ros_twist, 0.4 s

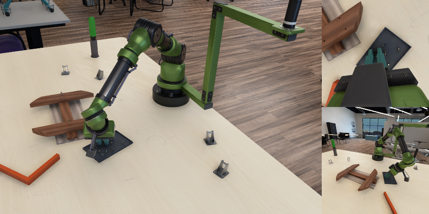R 383 185 21, -22 -48 -85, -91 42 0, 13. Camera 602 977 674, -42 -74 -54, -88 47 3

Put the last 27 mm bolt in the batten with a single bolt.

twist: {linear: {x: -0.003, y: -0.002, z: 0.029}, angular: {x: 0.06, y: -0.03, z: 0.00}}
gripper: {position: 0.013}
